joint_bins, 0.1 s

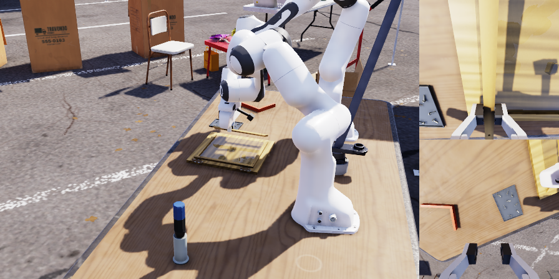R joints -2 -16 0 151 0 45 27, 468 -381 241, 1 0 -100, 50 87 1, 32. L joints 23 42 29 105 -29 41 -116, 469 -134 71, 0 0 -100, 7 100 0, 13. Camera 34 1705 901, 25 -87 -43, -96 -28 0

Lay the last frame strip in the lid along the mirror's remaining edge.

128 128 128 128 128 128 128 101 132 134 126 122 127 128 130 29
